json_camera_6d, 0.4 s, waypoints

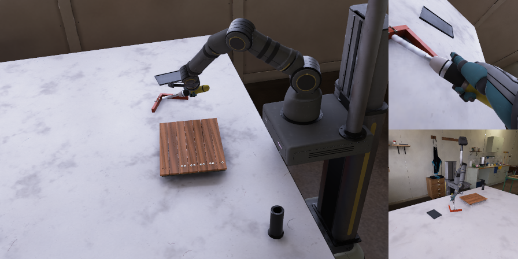R -7 -126 1866, 1 81 59, 24 -57 78, 0, tips 57 80 66, 18 26 62, 4 23 52. Base. Camera 1802, -6 -80 -59
{"arm": {"position": [-0.007, -0.126, 1.866], "rotation": [-0.970, -0.137, 0.203, 0.245, -0.575, 0.781], "gripper": 0.000, "thumb": [0.057, 0.080, 0.066], "index": [0.018, 0.026, 0.062], "middle": [0.004, 0.023, 0.052]}, "base": [0.000, 0.000, 0.000]}

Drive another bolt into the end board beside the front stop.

{"arm": {"position": [-0.017, -0.125, 1.871], "rotation": [-0.970, -0.139, 0.201, 0.245, -0.575, 0.781], "gripper": 0.000, "thumb": [0.054, 0.080, 0.067], "index": [0.018, 0.025, 0.057], "middle": [0.004, 0.027, 0.049]}, "base": [0.000, 0.000, 0.000]}
